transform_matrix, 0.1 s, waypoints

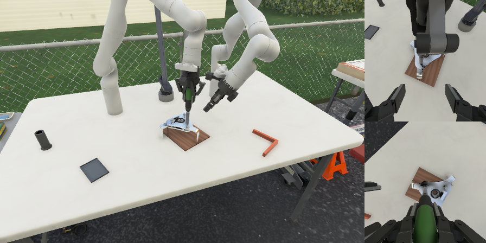R 420 10 227, 6 -8 -100, -65 -76 2, 30. L 488 85 214, -38 -39 -84, -71 70 0, 76. Camera 1204 -267 679, -78 24 -58, 30 95 0
right matrix: 0.762 -0.645 0.057 0.420 -0.641 -0.764 -0.076 0.010 0.093 0.022 -0.995 0.227; gripper: 0.030
left matrix: -0.591 -0.710 -0.384 0.488 -0.594 0.705 -0.388 0.085 0.546 -0.002 -0.838 0.214; gripper: 0.076

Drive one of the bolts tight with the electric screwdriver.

right matrix: 0.764 -0.643 0.053 0.419 -0.640 -0.765 -0.070 0.010 0.085 0.020 -0.996 0.225; gripper: 0.013
left matrix: -0.603 -0.700 -0.384 0.487 -0.584 0.715 -0.386 0.085 0.544 -0.009 -0.839 0.214
